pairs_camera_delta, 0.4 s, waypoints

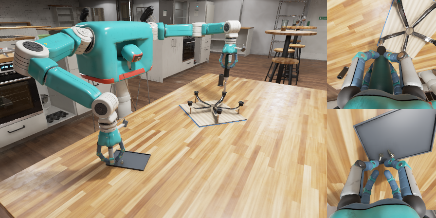R -189 182 763, 0 91 40, 27 39 -88, 21, tips 0 -17 123, 17 0 123, 0 17 123, -17 0 123. L 378 -249 1220, 2 92 39, -14 39 -91, 25, tips 0 16 123, 16 0 122, 0 -22 122, -22 0 122. Base. Camera 512, 0 -91 -41

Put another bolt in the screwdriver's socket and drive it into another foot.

R: position x=+0 y=+1 z=+0 grip=+1 thumb thumb_x=+0 thumb_y=+0 thumb_z=+0 index index_x=+0 index_y=+0 index_z=+0 middle middle_x=+0 middle_y=+0 middle_z=+0 ring ring_x=+0 ring_y=+0 ring_z=+0 | L: position x=+0 y=-4 z=-2 rotation rx=+0.0 ry=+0.0 rz=-0.1 grip=-15 thumb thumb_x=-2 thumb_y=-16 thumb_z=-9 index index_x=-20 index_y=-7 index_z=-12 middle middle_x=-8 middle_y=+32 middle_z=-21 ring ring_x=+32 ring_y=-6 ring_z=-20
